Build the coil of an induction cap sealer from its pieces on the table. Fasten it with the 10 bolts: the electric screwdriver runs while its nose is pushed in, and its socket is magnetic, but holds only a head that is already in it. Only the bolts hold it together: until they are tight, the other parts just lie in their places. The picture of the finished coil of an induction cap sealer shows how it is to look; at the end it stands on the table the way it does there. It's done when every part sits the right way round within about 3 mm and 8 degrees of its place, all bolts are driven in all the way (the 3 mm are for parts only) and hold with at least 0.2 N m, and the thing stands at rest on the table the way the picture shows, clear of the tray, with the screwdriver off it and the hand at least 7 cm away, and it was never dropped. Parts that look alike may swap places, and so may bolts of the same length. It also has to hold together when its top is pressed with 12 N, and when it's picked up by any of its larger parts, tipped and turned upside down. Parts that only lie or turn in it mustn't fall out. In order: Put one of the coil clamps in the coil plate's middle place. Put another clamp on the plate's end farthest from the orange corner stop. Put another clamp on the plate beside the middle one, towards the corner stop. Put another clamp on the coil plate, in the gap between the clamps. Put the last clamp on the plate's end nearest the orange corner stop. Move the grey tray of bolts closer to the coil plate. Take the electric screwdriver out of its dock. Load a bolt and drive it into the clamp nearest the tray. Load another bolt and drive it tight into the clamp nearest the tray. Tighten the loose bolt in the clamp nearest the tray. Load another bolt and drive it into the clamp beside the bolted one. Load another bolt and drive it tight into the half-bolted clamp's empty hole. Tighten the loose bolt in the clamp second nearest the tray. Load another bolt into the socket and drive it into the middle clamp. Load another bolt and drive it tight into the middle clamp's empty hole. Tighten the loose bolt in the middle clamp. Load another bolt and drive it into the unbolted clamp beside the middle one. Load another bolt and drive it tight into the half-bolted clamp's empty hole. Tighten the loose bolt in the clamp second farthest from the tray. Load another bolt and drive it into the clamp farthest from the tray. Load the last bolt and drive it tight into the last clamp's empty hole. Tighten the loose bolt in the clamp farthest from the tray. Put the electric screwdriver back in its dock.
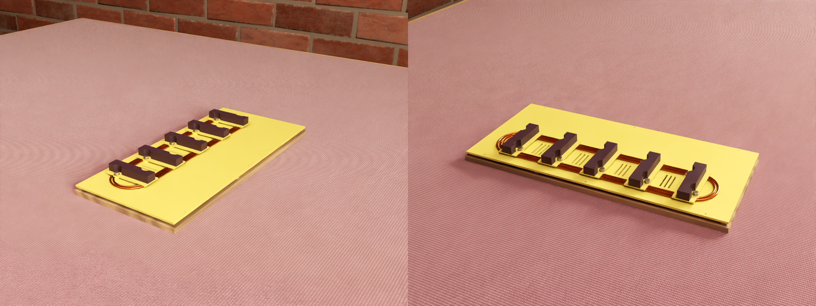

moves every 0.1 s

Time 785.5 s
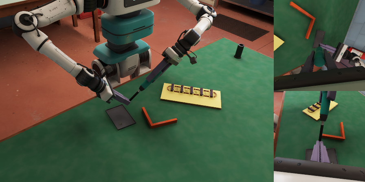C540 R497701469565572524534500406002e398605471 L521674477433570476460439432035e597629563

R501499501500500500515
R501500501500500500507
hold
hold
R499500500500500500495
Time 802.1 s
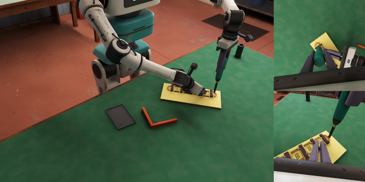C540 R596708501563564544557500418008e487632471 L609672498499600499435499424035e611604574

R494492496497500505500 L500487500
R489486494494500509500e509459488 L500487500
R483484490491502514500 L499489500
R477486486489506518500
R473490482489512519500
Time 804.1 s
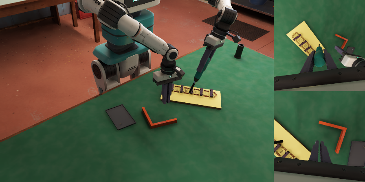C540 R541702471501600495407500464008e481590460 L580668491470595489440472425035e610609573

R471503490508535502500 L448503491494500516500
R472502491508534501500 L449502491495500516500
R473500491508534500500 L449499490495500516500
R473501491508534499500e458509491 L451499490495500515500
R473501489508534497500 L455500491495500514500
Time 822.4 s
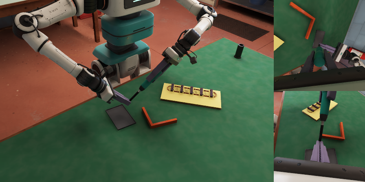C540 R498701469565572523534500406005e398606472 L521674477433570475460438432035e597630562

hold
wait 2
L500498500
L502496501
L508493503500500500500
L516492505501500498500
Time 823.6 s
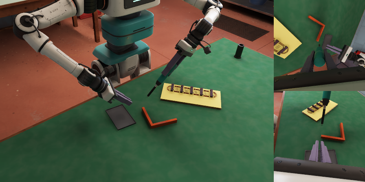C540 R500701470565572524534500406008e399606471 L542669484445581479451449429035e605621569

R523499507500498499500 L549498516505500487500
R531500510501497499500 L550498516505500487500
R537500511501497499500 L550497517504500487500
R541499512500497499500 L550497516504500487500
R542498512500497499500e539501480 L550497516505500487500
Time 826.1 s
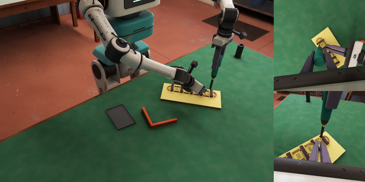C540 R596706501562565544557500418008e486630469 L606673506499600499436499423035e614606582

R500508500
R500506500
R500504500
R499504500
hold
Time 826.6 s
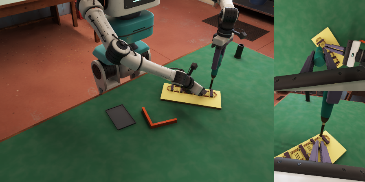C540 R597708501563564544557500418008e487632470 L606673506499600499436499423035e614606582

hold
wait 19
L500500500
L500501500
L501502500
L501504500
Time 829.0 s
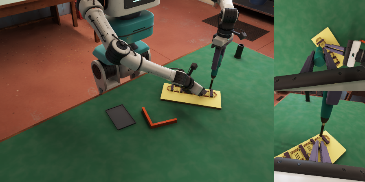C540 R597708501563564544557500418008e487632470 L606674506499600499436499423035e614606582

L501505500
L500505500
L500504500
L500503500
L500503500
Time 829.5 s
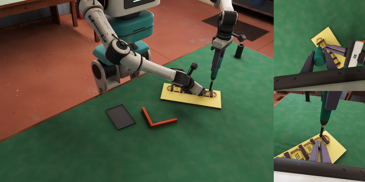C540 R597708501563564544557500418008e487632470 L606677506499600499436499423035e614608582

L500502500
L500501500
L500501500
hold
hold
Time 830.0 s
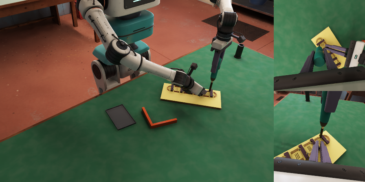C540 R597708501563564544557500418008e487632470 L606678506499600499436499423035e614608582

hold
hold
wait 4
L500500500
L500501499
hold
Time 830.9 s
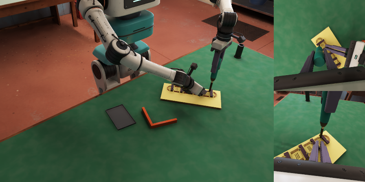C540 R597708501563564544557500418008e487632470 L606678506499600499436499423035e614608582

L500501500
L500501500
L501501499
L502501499
L502501499
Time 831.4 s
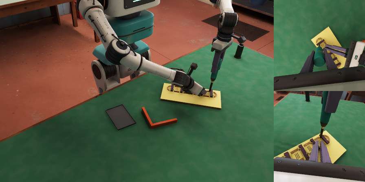C540 R597708501563564544557500418008e487632470 L606678506499600499436499423035e614608581

hold
hold
L500501500
L499501500
L499501500
hold
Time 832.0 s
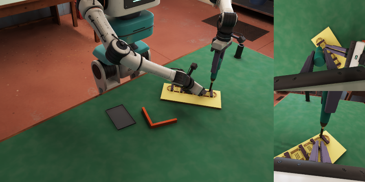C540 R597708501563564544557500418008e487632470 L606678506499600499436499423035e614608582

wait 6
L500502500
L500503500
L500504500
L500504500
L500505500
hold
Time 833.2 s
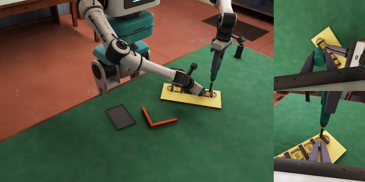C540 R597708501563564544557500418008e487632470 L606679506499600499436499423035e614609582

hold
hold
L500504500
hold
L501505500
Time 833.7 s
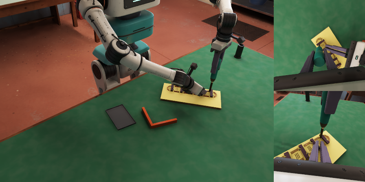C540 R597708501563564544557500418008e487632470 L606679506499600499436499423035e614609582

hold
L500504500e500498500
L500504500
L500505500
hold
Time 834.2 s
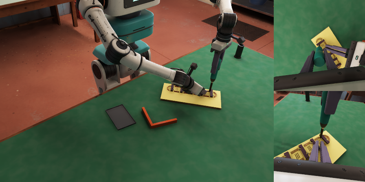C540 R597708501563564544557500418008e487632471 L606679506499600499436499423035e614608582

hold
hold
hold
hold
hold
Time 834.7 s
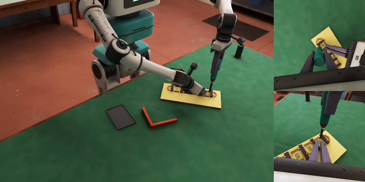C540 R597708502563564544557500418008e487632471 L606679506499600499436499423035e614608582

L500505500
hold
hold
hold
hold
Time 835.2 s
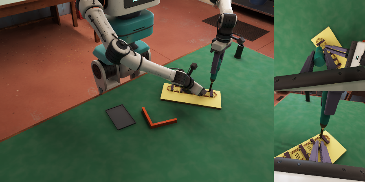C540 R597708502563564544557500418008e487632471 L606680506499600499436499423035e614608582

hold
hold
hold
hold
hold
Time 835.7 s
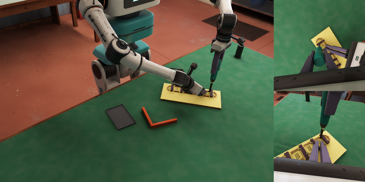C540 R597708502563564544557500418008e487632471 L606680506499600499437499423035e614608582

hold
hold
hold
hold
L500503500
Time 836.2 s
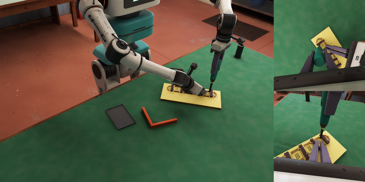C540 R597708502563564544557500418008e487632471 L606680506499600499436499423035e614608582

L500501500
L501499500
L501497500
L500495500
L500493500
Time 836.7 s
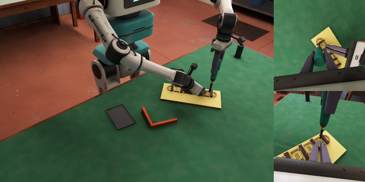C540 R597708501563564544557500418008e487632471 L606679506499600499436498423035e614608582

L500490499
L501490497
L502493494
L503495490
L505496487
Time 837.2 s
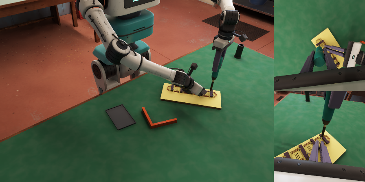C540 R597708501563564544557500418008e487632471 L606675504499600499436499423035e613606580

L505497486
L504499487
L502500490
L502501494
L501500497
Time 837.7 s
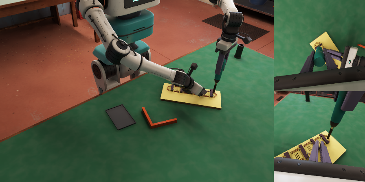C540 R597708501563564544557500418008e487632471 L608675498499600499436499423035e611606574

hold
hold
hold
hold
hold
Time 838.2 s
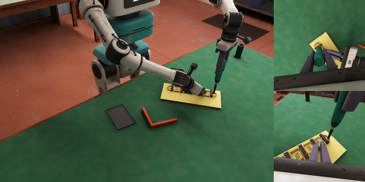C540 R597708501563564544557500418008e487632471 L608675498499600499436499423035e611606574

hold
hold
hold
hold
hold
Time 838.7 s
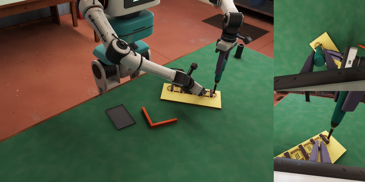C540 R597708501563564544557500418008e487632471 L608675498499600499436499423035e611606574

hold
hold
hold
hold
hold
